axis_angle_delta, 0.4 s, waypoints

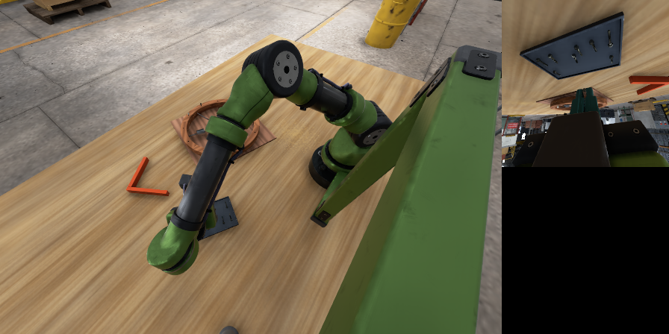R 245 376 68, 46 -47 -75, 67 74 -7, 6. Camera 23 444 534, 34 -44 -83, -79 -61 0

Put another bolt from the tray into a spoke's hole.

position: 2.4 -4.8 3.1; rotation: 0.39 0.91 -0.17 21.6; gripper: 0.5
